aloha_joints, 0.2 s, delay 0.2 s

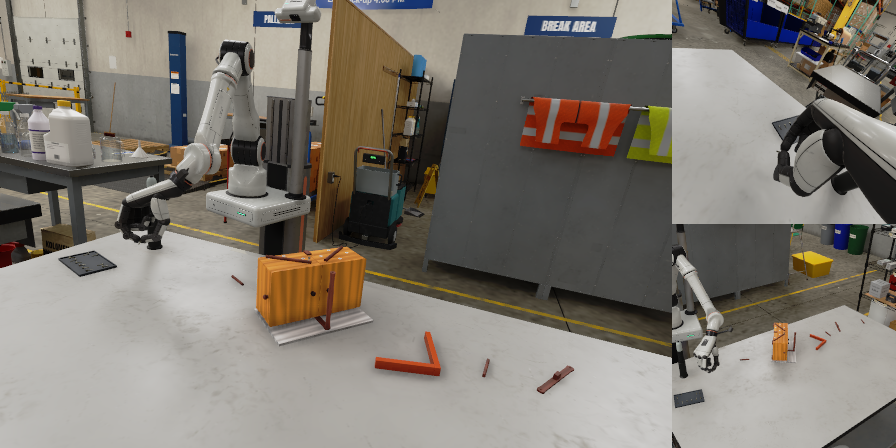R joints -30 20 122 123 -48 -24, 600 157 88, 24 11 -97, 60 -80 6, 0, tips 24 55 154, 26 77 156, 9 62 101, -14 57 90, -30 56 81. Torso joints 478. Base. Camera 1132 1136 503, -80 -52 -30, -56 82 10
[-0.524, 0.351, 2.129, 2.148, -0.832, -0.415, 0.00, 0.024, 0.055, 0.154, 0.026, 0.077, 0.156, 0.009, 0.062, 0.101, -0.014, 0.057, 0.090, -0.030, 0.056, 0.081, 0.478, 0.000, 0.000, 0.000]

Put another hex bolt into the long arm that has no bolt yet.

[-0.613, 0.275, 2.217, 1.917, -0.785, -0.421, 0.00, 0.024, 0.056, 0.154, 0.026, 0.076, 0.156, 0.009, 0.062, 0.100, -0.014, 0.058, 0.089, -0.029, 0.056, 0.082, 0.478, 0.000, 0.000, 0.000]
